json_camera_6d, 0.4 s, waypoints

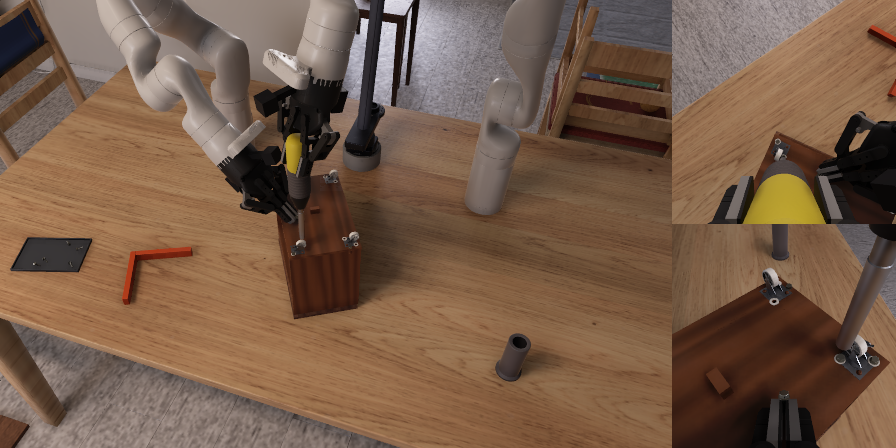R -95 -25 1089, 65 72 23, -48 63 -62, 2. L -61 -106 911, -26 79 55, -59 -58 56, 37. Camera 967, 1 -70 -71
{"right": {"position": [-0.095, -0.025, 1.089], "rotation": [0.591, -0.291, -0.753, -0.476, 0.628, -0.616], "gripper": 0.002}, "left": {"position": [-0.061, -0.106, 0.911], "rotation": [-0.763, 0.184, -0.620, -0.593, -0.581, 0.557], "gripper": 0.037}}

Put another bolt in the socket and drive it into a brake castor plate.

{"right": {"position": [-0.099, -0.037, 1.080], "rotation": [0.509, -0.377, -0.774, -0.475, 0.627, -0.617], "gripper": 0.000}, "left": {"position": [-0.056, -0.124, 0.900], "rotation": [-0.696, 0.222, -0.683, -0.649, -0.601, 0.466], "gripper": 0.025}}
